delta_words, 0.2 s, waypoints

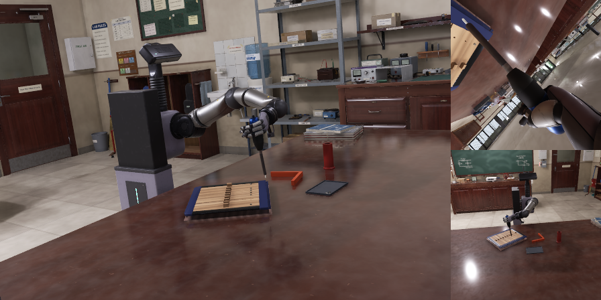R 28 279 1563, -94 21 -27, 29 7 -96, 0, tips 12 50 97, 17 40 99, 4 30 99, -9 39 95. Base. Camera 526, -2 20 98, 99 11 0

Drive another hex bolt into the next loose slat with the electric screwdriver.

R left 31 down 20 away 9 tipnear 4 cw 5 tipleft 6t508511495i499496499m500498499r500499500 B500500500
